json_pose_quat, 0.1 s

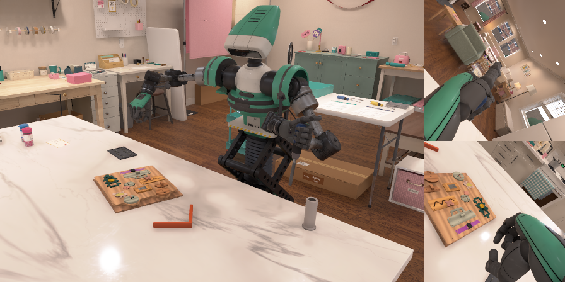R 488 -301 206, 1 0 -100, 98 19 1, 3, tips 17 34 106, 18 60 108, 6 43 74, -10 40 66, -21 39 60. L 522 523 361, 87 46 15, 45 -89 11, 0, tips 65 -95 80, 22 -41 78, 5 -40 77, -11 -37 75, -29 -47 76. Base. Camera 1493 1051 713, -70 -63 -34, -68 74 2
{"right": {"position": [0.488, -0.301, 0.206], "rotation": [0.002, 0.636, 0.771, 0.002], "gripper": 0.003, "thumb": [0.017, 0.034, 0.106], "index": [0.018, 0.060, 0.108], "middle": [0.006, 0.043, 0.074], "ring": [-0.010, 0.040, 0.066], "little": [-0.021, 0.039, 0.060]}, "left": {"position": [0.522, 0.523, 0.361], "rotation": [0.143, -0.624, -0.191, -0.744], "gripper": 0.000, "thumb": [0.065, -0.095, 0.080], "index": [0.022, -0.041, 0.078], "middle": [0.005, -0.040, 0.077], "ring": [-0.011, -0.037, 0.075], "little": [-0.029, -0.047, 0.076]}, "base": [0.000, 0.000, 0.000]}

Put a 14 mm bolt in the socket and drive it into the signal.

{"right": {"position": [0.457, -0.308, 0.166], "rotation": [0.000, 0.636, 0.772, 0.002], "thumb": [0.017, 0.034, 0.107], "ring": [-0.010, 0.040, 0.065]}, "left": {"position": [0.542, 0.490, 0.375], "rotation": [0.069, -0.601, -0.161, -0.779], "thumb": [0.064, -0.095, 0.080], "index": [0.022, -0.042, 0.073], "middle": [0.005, -0.041, 0.071], "ring": [-0.011, -0.037, 0.070], "little": [-0.029, -0.046, 0.074]}}
